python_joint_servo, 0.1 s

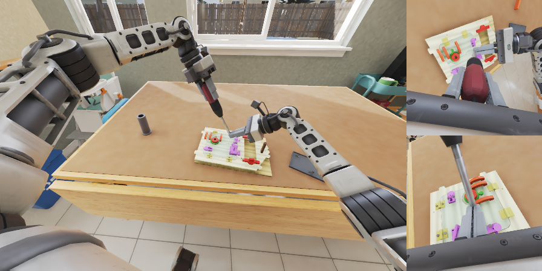R joints 57 7 -46 55 -92 71 -64, 561 56 78, 0 81 -59, 100 -1 -1, 1. L joints 101 35 -94 64 -57 82 4, 562 155 233, 1 -50 -87, -42 -79 45, 34. Torso joints 337. Base. Head 20 42. Camera 119 28 456, 70 25 -67, 34 -94 0
right.servo_j([0.996, 0.129, -0.795, 0.954, -1.603, 1.234, -1.119])
right.gripper.move(0.001)
left.servo_j([1.768, 0.616, -1.636, 1.113, -0.995, 1.431, 0.064])
left.gripper.move(0.034)
torso.move(0.337)
base.move(0.000, 0.000, 0.000)
head.move(0.342, 0.732)

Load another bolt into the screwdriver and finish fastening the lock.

right.gripper.move(0.015)
left.servo_j([1.769, 0.621, -1.635, 1.119, -0.995, 1.425, 0.066])
left.gripper.move(0.000)
